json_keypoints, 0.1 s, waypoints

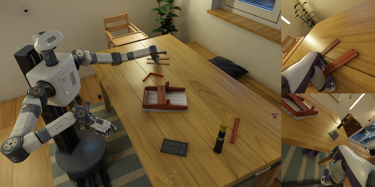R 476 -250 111, 1 0 -100, 97 26 1, 24, tips 17 19 106, 17 74 107, 7 43 75, -10 40 66, -21 39 59. L 550 727 -4, 0 0 -100, 6 -100 0, 25, tips 16 -19 106, 16 -74 107, 6 -44 74, -10 -40 66, -21 -39 60. Base. Camera 947 -935 1037, -26 73 -63, 96 28 -7
{"right": {"points": [475.4, -250.5, 230.7, 455.0, -256.2, 110.5, 498.0, -244.7, 110.9], "thumb": [16.7, 19.5, 106.4], "index": [16.8, 74.4, 107.4], "middle": [6.6, 43.4, 74.6], "ring": [-9.6, 40.1, 65.7], "little": [-20.8, 38.9, 59.4]}, "left": {"points": [549.2, 726.0, 115.6, 551.1, 704.2, -4.5, 548.3, 749.0, -4.3], "thumb": [16.2, -19.2, 106.3], "index": [16.4, -74.1, 107.1], "middle": [6.2, -43.9, 73.9], "ring": [-9.7, -40.0, 66.3], "little": [-21.5, -39.4, 59.7]}, "base": [0.0, 0.0, 0.000]}

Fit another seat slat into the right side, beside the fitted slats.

{"right": {"points": [476.4, -249.4, 231.1, 456.1, -255.6, 110.9, 498.9, -243.7, 111.3], "middle": [6.6, 43.4, 73.7], "ring": [-9.6, 40.2, 65.8], "little": [-20.7, 39.5, 58.7]}, "left": {"points": [549.6, 726.5, 109.6, 551.1, 704.0, -10.4, 548.3, 749.3, -10.4], "thumb": [16.8, -18.9, 106.7], "index": [15.4, -76.0, 109.2], "middle": [6.2, -44.0, 74.1], "ring": [-9.8, -40.3, 65.5], "little": [-21.3, -39.4, 59.8]}, "base": [-0.3, 0.3, 0.000]}
